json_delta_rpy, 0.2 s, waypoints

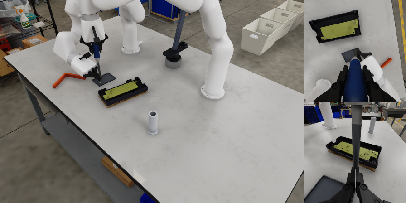R 459 -149 69, -24 90 -36, 97 25 0, 2. L 454 -125 246, 0 -1 -100, 91 -42 1, 34. Camera 1011 800 818, -54 -52 -66, -70 72 0

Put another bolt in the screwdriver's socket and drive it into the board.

{"right": {"position": {"x": 0.1, "y": -0.1, "z": 0.3}, "rotation": {"roll": 0.1, "pitch": 0.0, "yaw": 0.0}, "grip": 0.00}, "left": {"position": {"x": -1.1, "y": 1.1, "z": 0.0}, "rotation": {"roll": 0.0, "pitch": 0.0, "yaw": -1.3}, "grip": 0.00}}
